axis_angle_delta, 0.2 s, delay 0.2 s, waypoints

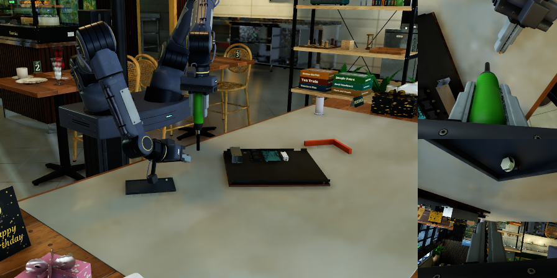R 436 -109 48, -2 90 -43, -95 -15 -26, 2. L 448 -60 198, 0 -1 -100, -93 -38 1, 31. Base. Camera 1395 -1073 546, -63 71 -30, 75 67 1

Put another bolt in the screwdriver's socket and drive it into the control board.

right position: 0.4 3.1 -0.3; rotation: 0.29 0.86 -0.42 18.1; gripper: 0.0
left position: 0.0 0.0 0.1; gripper: 0.0
base: 0.0 0.0 0.0
